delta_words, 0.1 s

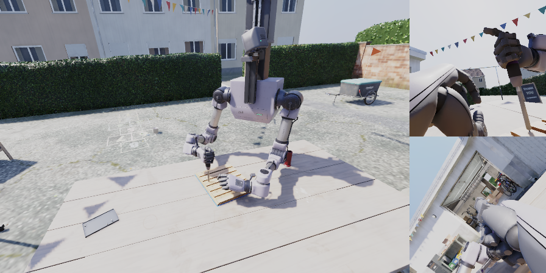R 57 514 914, 99 -5 -12, -12 -8 -99, 0, tips 54 100 78, 21 35 64, 5 32 59, -11 29 54, -27 37 67. L 52 650 826, -77 49 42, 60 77 22, 3, tips 16 -34 108, 22 -59 109, 5 -44 74, -11 -40 66, -27 -38 59. Base. Camera 734, -2 41 91, 100 5 0

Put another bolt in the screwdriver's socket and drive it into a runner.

R left 1 down 3 tipaway 0i500502497m500504498r500501498l500501499 L right 0 close 1t500500500i500500500m500500500r500500500l500500499 B500500500
